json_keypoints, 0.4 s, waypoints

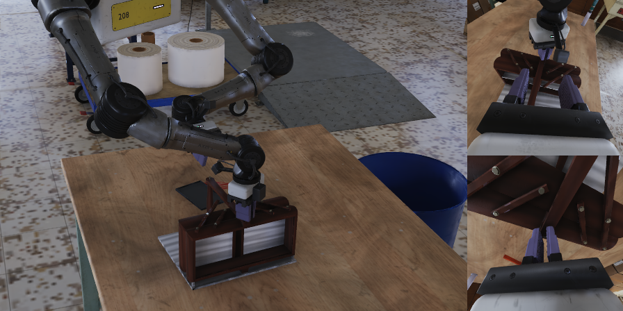R 529 -60 185, 0 0 -100, -18 98 0, 10. L 372 -15 277, 90 -26 -36, -28 -96 0, 54. Base. Camera 1549 -1257 1174, -59 66 -46, 74 67 2
{"right": {"points": [528.7, -60.3, 305.3, 531.8, -75.0, 185.3, 526.4, -45.6, 185.3]}, "left": {"points": [264.5, 15.9, 320.2, 361.9, -50.4, 276.8, 382.3, 20.7, 276.9]}, "base": [0.0, 0.0, 0.000]}

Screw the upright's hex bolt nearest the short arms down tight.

{"right": {"points": [528.9, -59.9, 305.5, 543.0, -65.4, 185.5, 515.7, -53.1, 185.4]}, "base": [-0.1, -0.1, 0.000]}
